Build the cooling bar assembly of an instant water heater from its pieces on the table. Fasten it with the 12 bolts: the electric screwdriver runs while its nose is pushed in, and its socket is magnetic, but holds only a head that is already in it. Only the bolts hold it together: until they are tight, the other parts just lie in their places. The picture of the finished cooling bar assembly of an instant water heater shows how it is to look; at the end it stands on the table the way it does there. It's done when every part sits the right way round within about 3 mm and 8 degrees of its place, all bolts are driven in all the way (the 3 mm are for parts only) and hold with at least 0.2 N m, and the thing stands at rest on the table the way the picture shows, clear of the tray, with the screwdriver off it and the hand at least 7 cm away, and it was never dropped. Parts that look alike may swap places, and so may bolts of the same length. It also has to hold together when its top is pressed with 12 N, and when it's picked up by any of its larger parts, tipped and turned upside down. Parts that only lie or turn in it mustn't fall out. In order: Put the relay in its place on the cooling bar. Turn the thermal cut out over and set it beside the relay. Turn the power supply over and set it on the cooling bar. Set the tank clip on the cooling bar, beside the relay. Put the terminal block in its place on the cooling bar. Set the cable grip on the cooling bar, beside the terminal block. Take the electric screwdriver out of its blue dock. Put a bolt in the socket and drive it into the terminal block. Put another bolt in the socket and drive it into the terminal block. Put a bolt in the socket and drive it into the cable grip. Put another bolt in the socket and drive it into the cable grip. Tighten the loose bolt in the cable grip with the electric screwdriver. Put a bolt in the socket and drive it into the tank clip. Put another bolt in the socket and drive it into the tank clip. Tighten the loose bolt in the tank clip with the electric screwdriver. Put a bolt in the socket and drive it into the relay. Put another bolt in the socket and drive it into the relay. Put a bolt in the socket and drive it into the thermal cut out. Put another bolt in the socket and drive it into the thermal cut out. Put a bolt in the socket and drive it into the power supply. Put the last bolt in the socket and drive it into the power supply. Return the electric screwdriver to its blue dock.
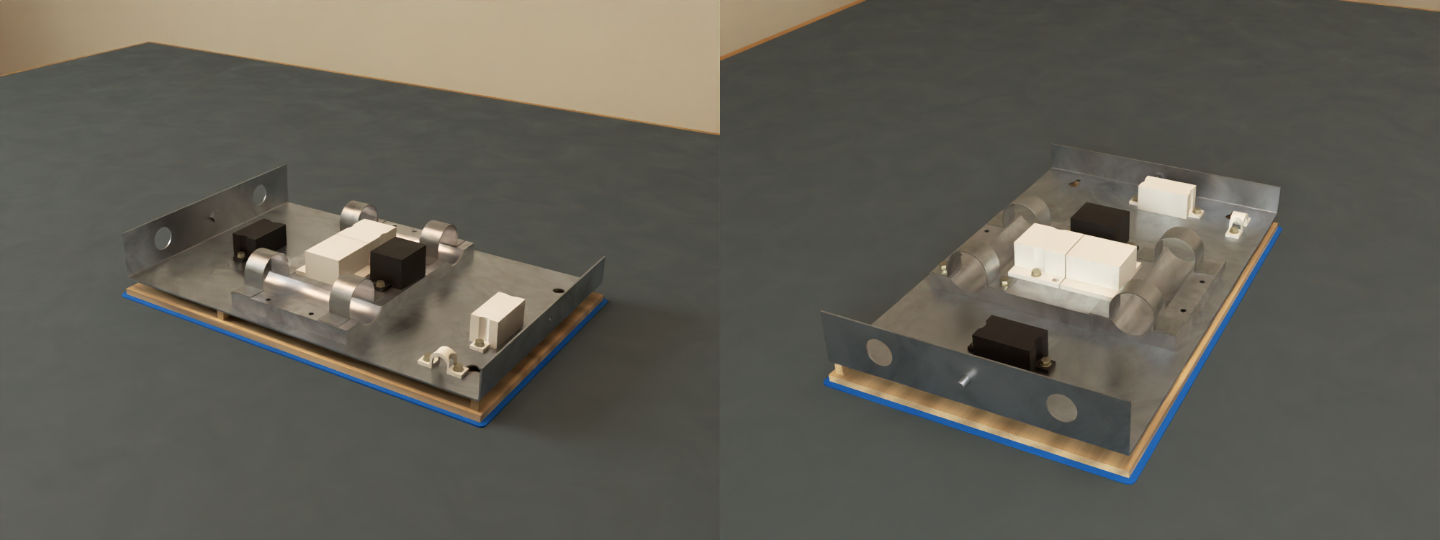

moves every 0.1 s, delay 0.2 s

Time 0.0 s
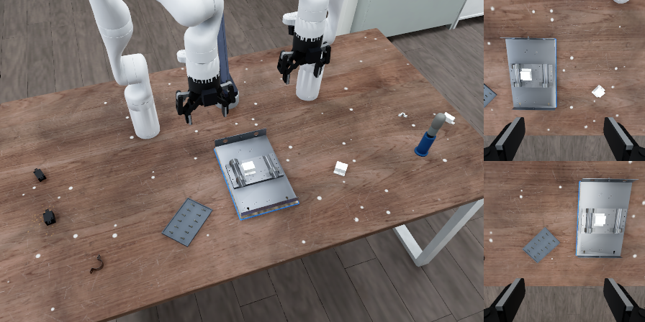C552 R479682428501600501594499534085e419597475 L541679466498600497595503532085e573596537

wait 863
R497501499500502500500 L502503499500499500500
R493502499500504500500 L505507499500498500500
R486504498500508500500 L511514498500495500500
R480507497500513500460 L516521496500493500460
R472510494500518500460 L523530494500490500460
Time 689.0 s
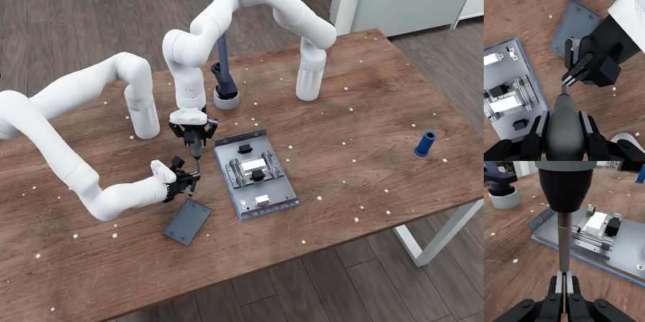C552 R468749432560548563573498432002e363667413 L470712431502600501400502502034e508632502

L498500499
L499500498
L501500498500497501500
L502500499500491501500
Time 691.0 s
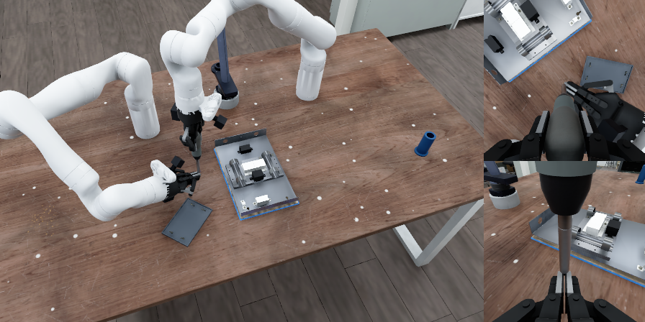C552 R468749432560548564573498432001e363667413 L471712434499600503475503403034e502636504

L500500500500480499500
L500500500499490499500
L500500500
hold
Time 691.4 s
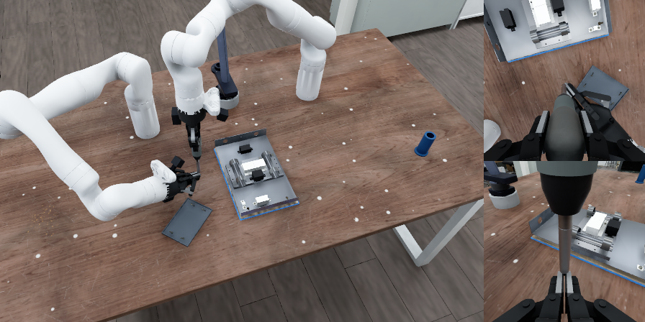C552 R468749432560548563573498432001e363667413 L470712435498600502507503400034e500637505

L501500500500500500500
hold
hold
hold
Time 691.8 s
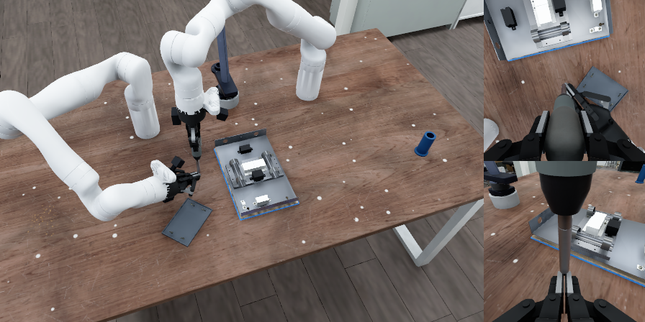C552 R468749432560548563573498432001e363667413 L470712435498600502508503400034e500637505

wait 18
R500500500500500500514
R500500500500500500504
hold
hold
L500498500
R499498498 L500497499
R498497496 L500495499
R496496494 L501494500
R494496493499500499500 L504492502
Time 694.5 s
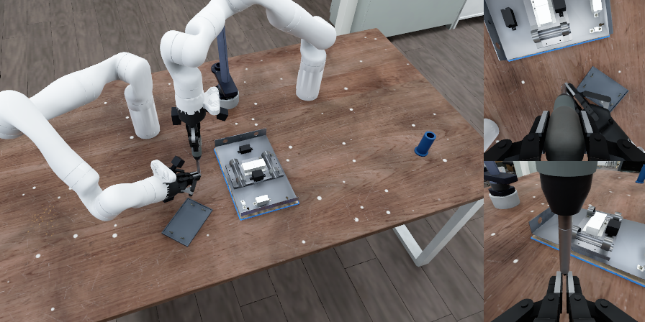C552 R468748432560548564573498432011e363667413 L470712435498600502508502400034e500637505

R493495492497499499500 L509491504
R493496491493497498500 L516493508
R495498491489495497500 L526496513
R496502492484492496503 L534500518
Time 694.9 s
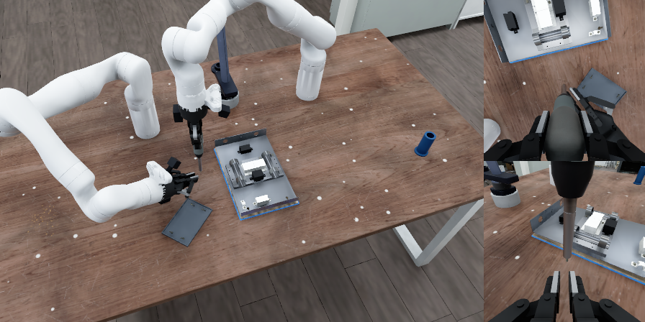C552 R466747429561549563573496432010e361666414 L472709435498600502508502400034e501635506

R499504493480490496503 L541502522
R501506493476488496497 L544507524
R502507494475486495500 L546509524e514478526
R501507494475484496500 L546510522
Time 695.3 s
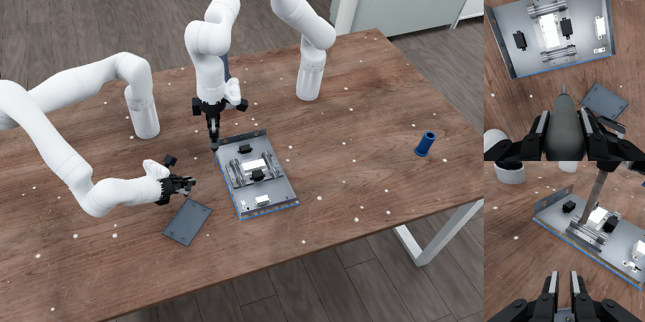C552 R464747426557559557579478443013e361661417 L486709442498600502508502400034e506625516

R501507494475483497500 L545511522
R502506495475483498500 L540511520
R502507495476482498500 L532511517
R501507494476481499500 L523508512
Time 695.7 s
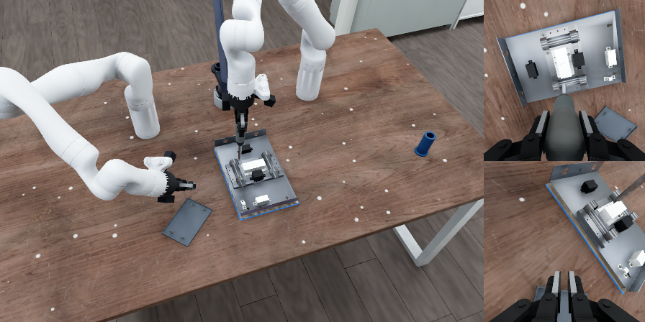C552 R464751424549575545587458475008e363654419 L505714452498600502508502400034e513615526

R501507494477481500500 L516506508
R502506494477480502500 L509502504500500499500
R501507494478480503500e526471507 L504501501
R501507495478479504500
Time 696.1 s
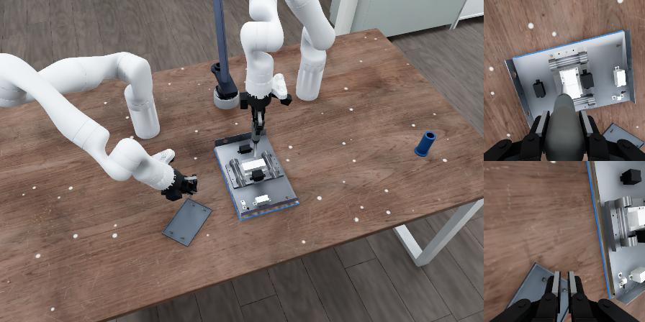C552 R464756422541587529588454515008e367646421 L516718457498600502508502400034e518611529

R500507495479479505500
R501507495480479506500
R500507494481479507500 L500499500
R501506495483481507500
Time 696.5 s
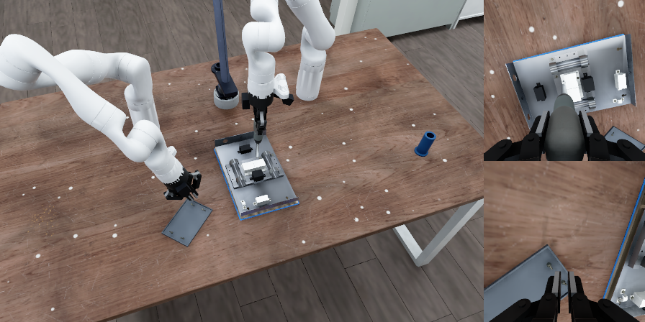C552 R463760419529595511579470553008e379635423 L517719457499600502508502400034e518611529

R500504496486484506500
R500503498490489505500
R500501498493493503500
R500501500496496502500
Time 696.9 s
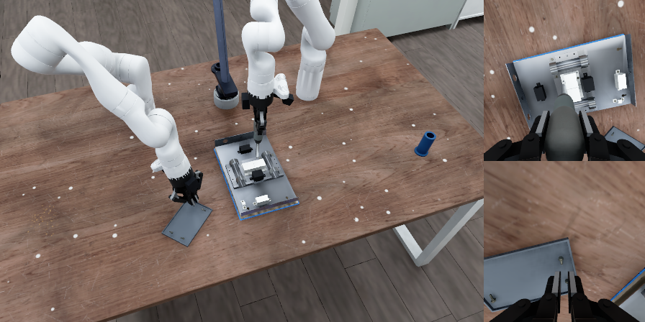C552 R462763416519598493560494580008e397625427 L517719457499600502508502400034e518611529

R500500499
hold
R500500500500500500500
R500500500
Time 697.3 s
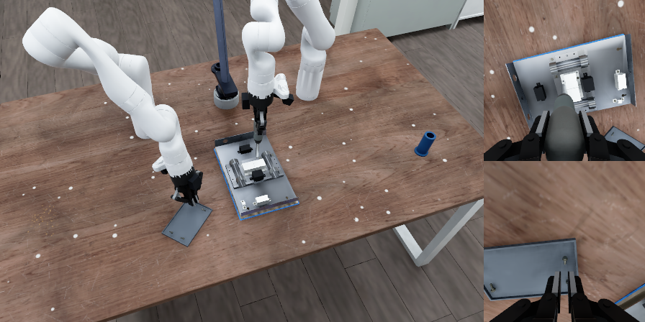C552 R463764416517598489556499583008e400623428 L517719457499600502508502400034e518611529

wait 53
L500501500
L501503501
L502506501
L502509501
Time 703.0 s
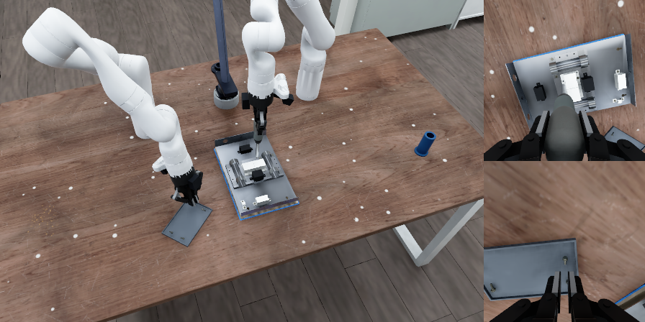C552 R463764416517598489556499583008e400623428 L517719457499600502508502400034e518611529

L501509501
L500508501
L500505500
L500504499
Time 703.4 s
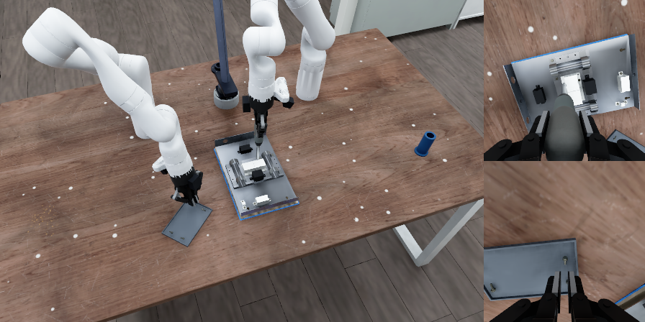C552 R463764416517598489556499583008e400623428 L518723458499600502508502400034e518612528

L500502499
L500503501
hold
hold
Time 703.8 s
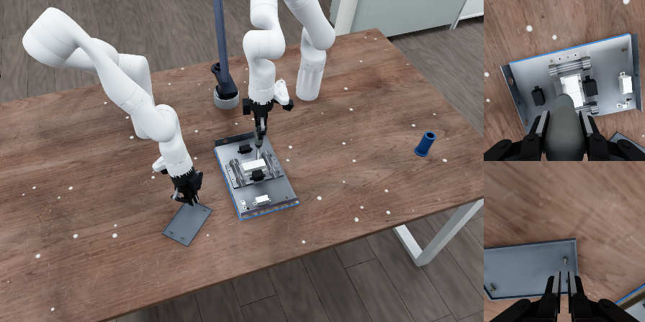C552 R463764416517598489556499583008e400623428 L518725458499600502508502400034e517612527

L500499500
hold
hold
hold
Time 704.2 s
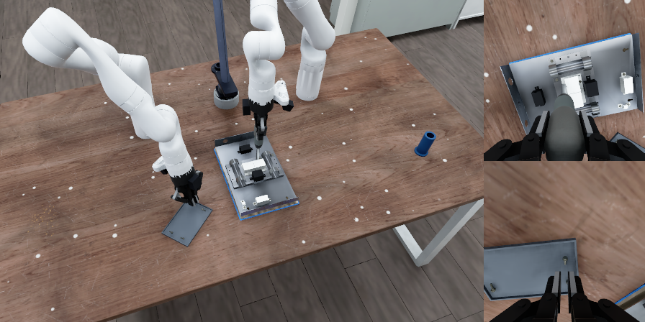C552 R463764416517598489556499583008e400623428 L518725458499600502508502400034e517612527

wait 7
L500500500
L500501500
hold
L500501500
hold
hold
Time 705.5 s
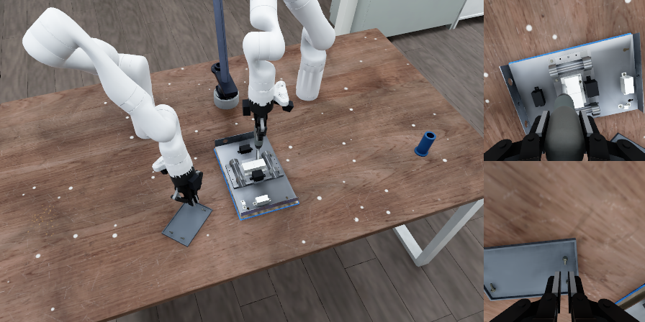C552 R463764416517598489556499583008e400623428 L518726458499600502508502400034e517613527

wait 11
L499501500
L499501499
hold
hold
hold
L500500500
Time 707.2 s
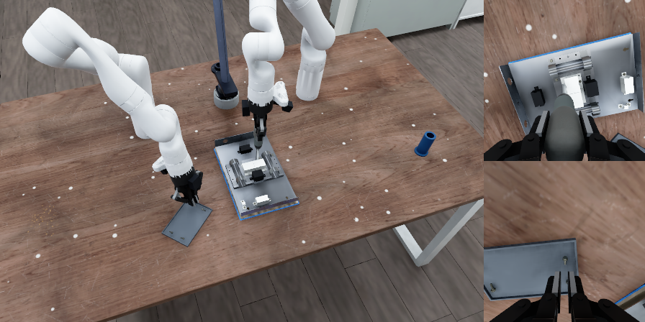C552 R463764416517598489556499583008e400623428 L517726458499600502508502400034e516613527

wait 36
R500502500 L500501500
R500505500 L500503500
R500507500 L500505500
R499507500
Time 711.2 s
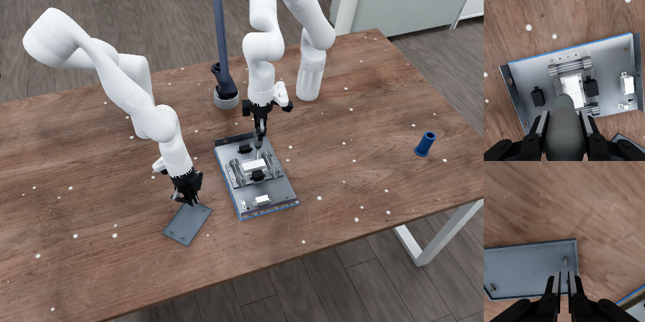C552 R463764416517598489556499583008e400623428 L517726458499600502508502400034e516613527

R500507501 L500504501
R500506501
R500505500
R499504499 L500504500
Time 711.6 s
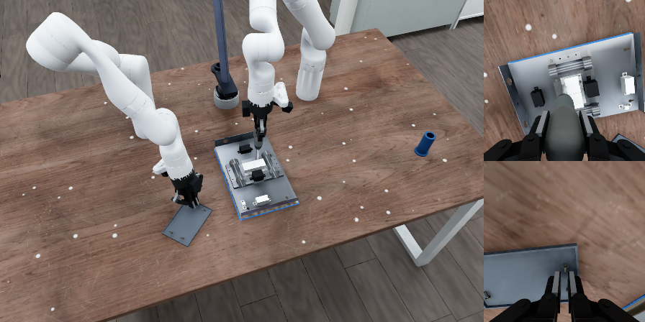C552 R463767416517598489556499583008e402625426 L517727458499600502508502400034e516613527

hold
R500502501
L500504500
hold
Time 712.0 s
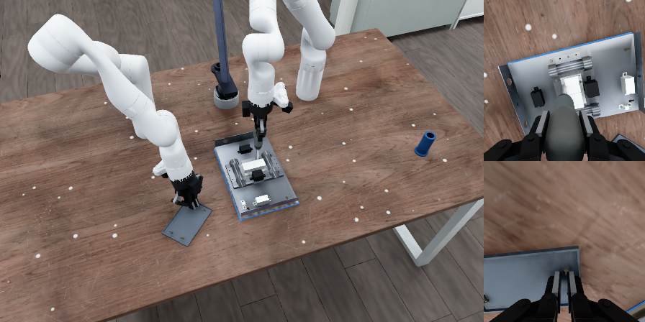C552 R462769416517598489556499583007e403625425 L517727458499600502508502400034e516613527

hold
R500501501500500500492
hold
L500504500
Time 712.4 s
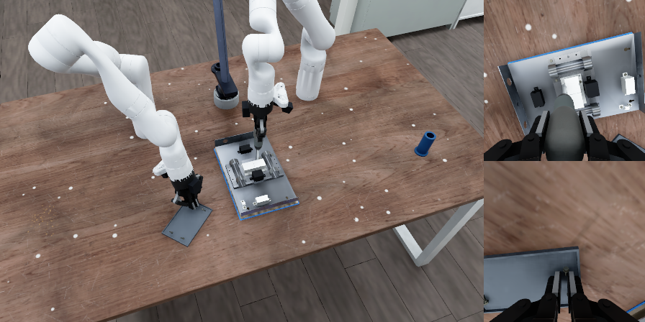C552 R462769416517598489556499583007e403625425 L517727458499600503508503400034e516613526

hold
hold
hold
hold
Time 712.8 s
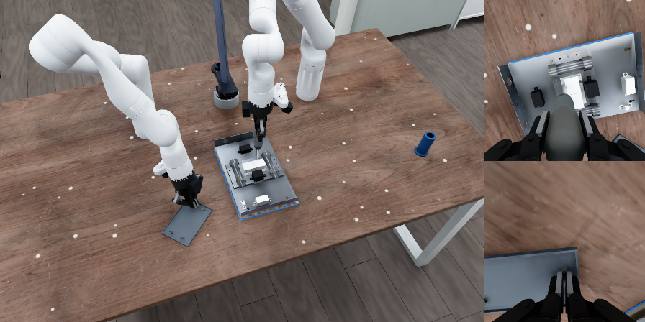C552 R462769416517598489556499583002e403625425 L517727458499600503508503400034e516613526

hold
R500500499
R500496499
R500492499
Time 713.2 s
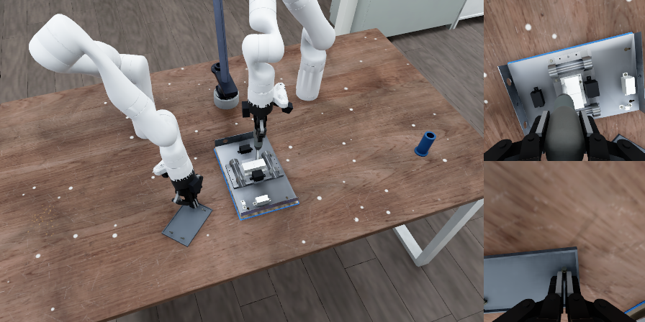C552 R462769416517598489556499583002e403625425 L517727458499600503508503400034e516613526

R500488499 L500504500
R500489500
R500493500
hold
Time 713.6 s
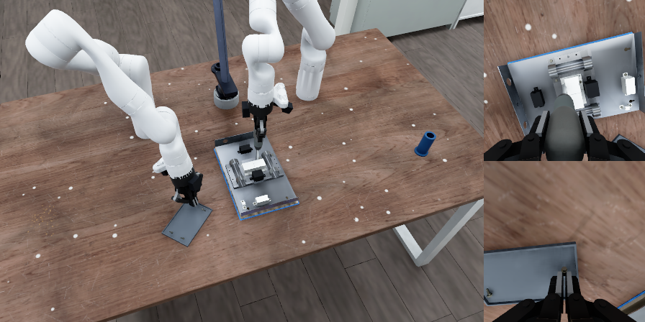C552 R462765416517598489556500583002e401624427 L517727458499600503508503400034e516613526

hold
hold
hold
hold
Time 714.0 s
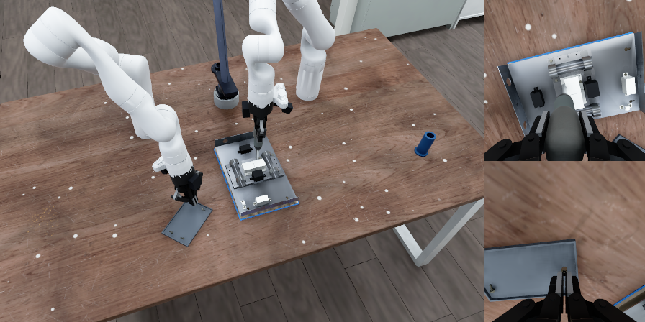C552 R462764416517598489556499583002e400623428 L517728458499600503508503400034e516613526

hold
hold
L500504500
hold
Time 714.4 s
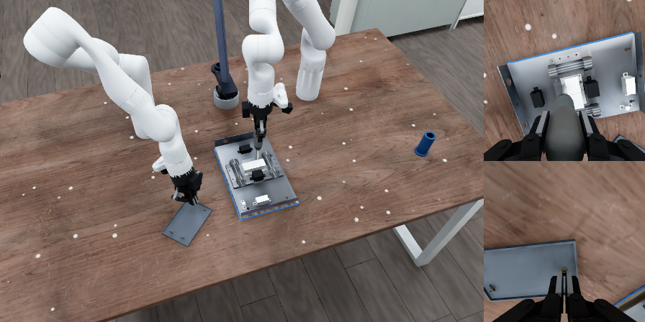C552 R462764416517598489556499583002e400623428 L517728458499600503508503400034e516613526

hold
hold
hold
hold
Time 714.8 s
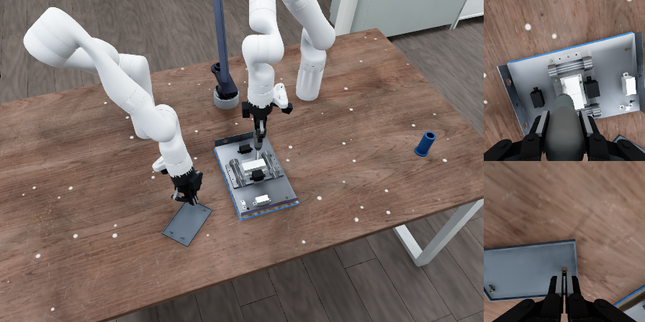C552 R462764416517598489556499583002e400623428 L517728458499600503508503400034e516613526

hold
L500504500
hold
L500504501
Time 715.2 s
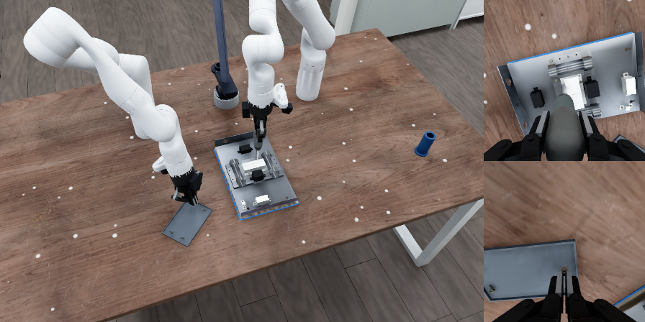C552 R462764416517598489556499583002e400623428 L517728458499600503508503400034e516613526

hold
L500504500
hold
hold
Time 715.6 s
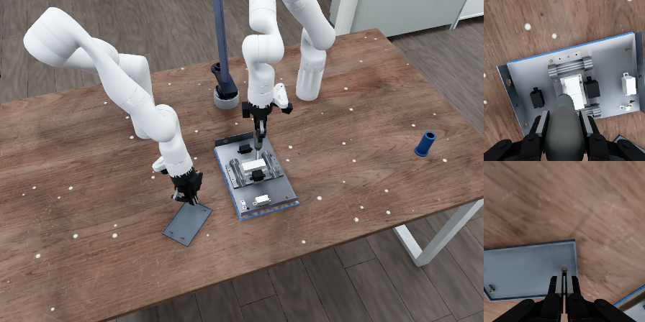C552 R462764416517598489556499583002e400623428 L517728458499600502508502400034e516613526

hold
hold
hold
hold
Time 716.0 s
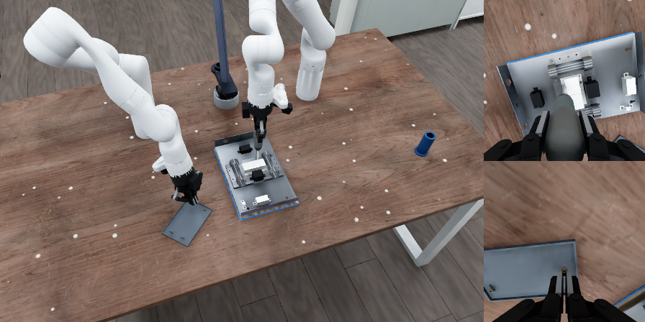C552 R462764416517598489556499583002e400623428 L517728458499600503508503400034e516614526

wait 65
R500500500501501500500 L501503500
R500499501502503499500 L500501500
R500498502505506498500 L500497500
R500497503508509496500 L500493500
R500497504511513495500 L500488500
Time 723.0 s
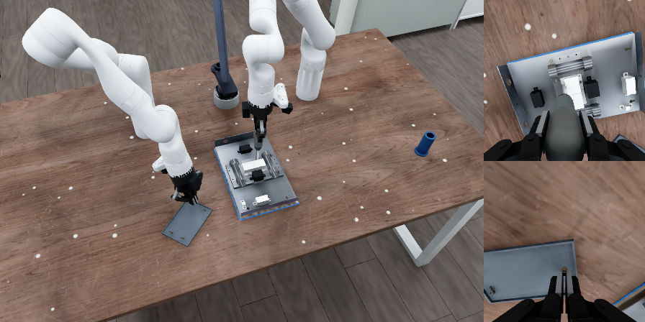C552 R462764417518598491558497581002e400623428 L517728458499600503508503400034e516613526

R501496506515517493500 L500479499
R501495507518519492500 L497476498
R501494507520520493500 L493475497
R502495508522521494500 L486476494
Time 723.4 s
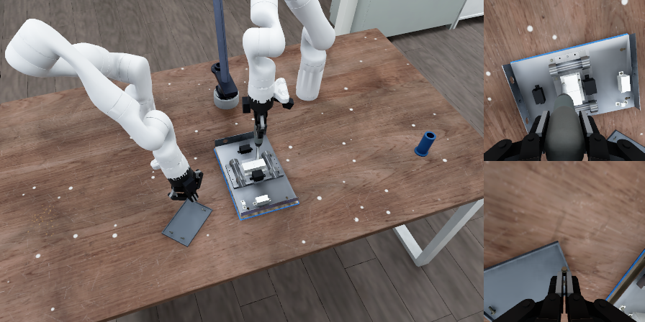C552 R463762419525597503573479565002e389628426 L517722458499600502508502400034e518612528

R502495508523521495500 L478478490e490507497
R501495508523521496500 L469482486
R501495508523520497500 L460486481
R502495508524520498500 L454489478
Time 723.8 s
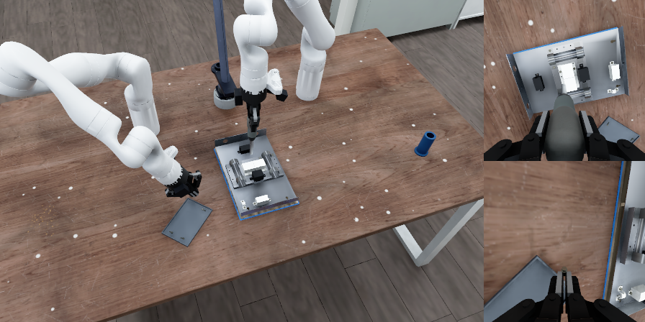C552 R465758423537590523585457530002e374640422 L510712455499600502508502400034e517612529

R501495508525519499500 L450491477
R501495508526518500500 L450493477
R501496508526516501500 L452495477
R501495508525515502500 L456498478
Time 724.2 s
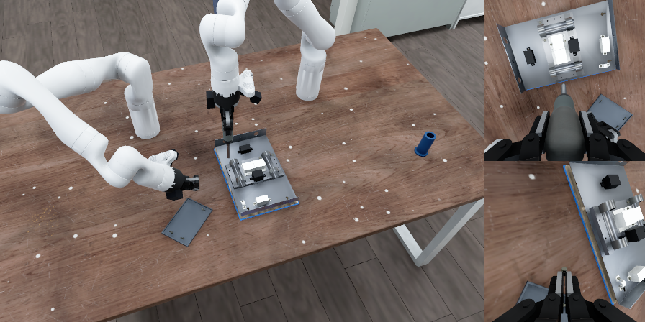C552 R466755426548578540587452489002e366651419 L490707446500600502508502400034e509620521

R500495508526515504500 L463498480
R500495508527514504500 L471499484
R501496508527512505500 L481498489
R501497508525511505500 L488499494
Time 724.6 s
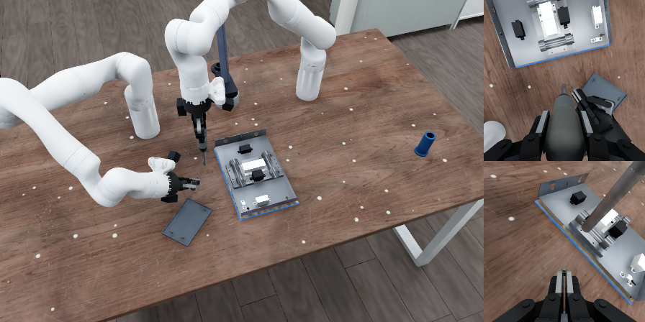C552 R467751429556562554582466454002e362661416 L473706437500600502508502400034e502632508

R501498507521509505500 L495499497
R500498505517507503500
R500498504512504502500
R501499503507502502500 L500498500
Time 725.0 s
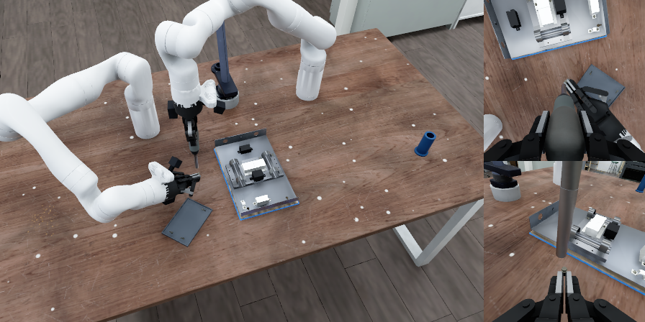C552 R468749431562546564575491434002e361669413 L469706435499600502508502400034e501637503

R501500501503501501500
hold
hold
hold
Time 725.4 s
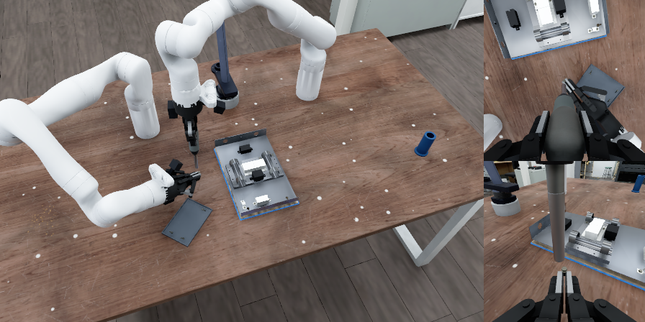C552 R468749432563541566573498431002e361672412 L469706435499600502508502400034e501637503

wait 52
L500500500
L502505500
L504511500
L503511500
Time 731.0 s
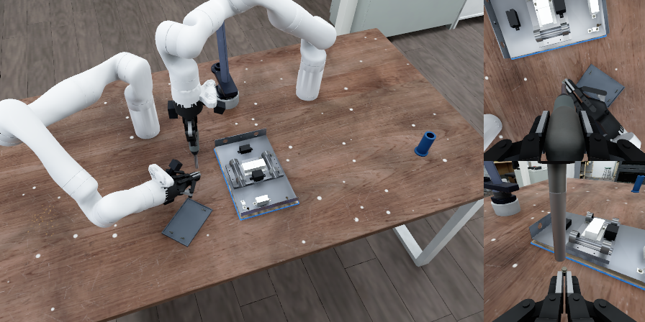C552 R468749432563541566573498431002e361673412 L469706435499600502508502400034e501637503

L501507500e495503503
R500499500 L500504500
L501505500
hold
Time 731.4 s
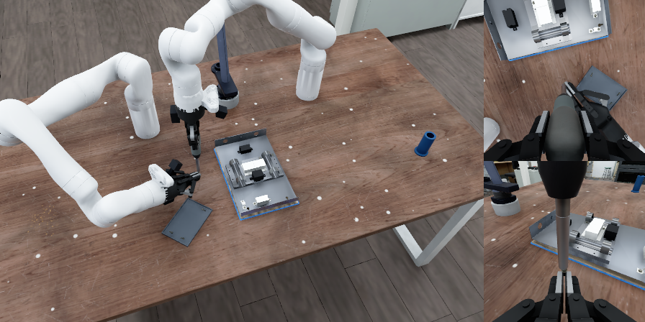C552 R468749432563541566573498431002e361673412 L470711435499600502508502400034e500637505

L500501502
L499501501
L498500500
L499500498
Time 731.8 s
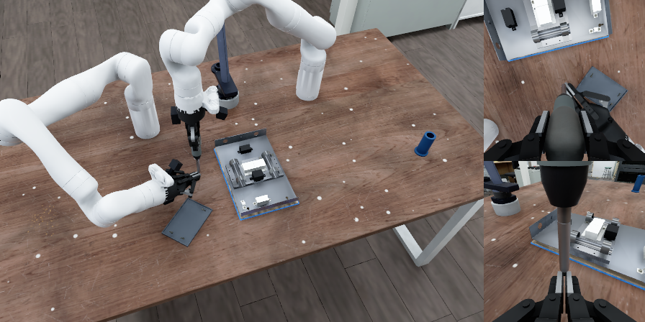C552 R468749432563541566573498431002e361672412 L470712435499600502508502400034e499637506

hold
L501501498
L502501499
L502501500500505500500
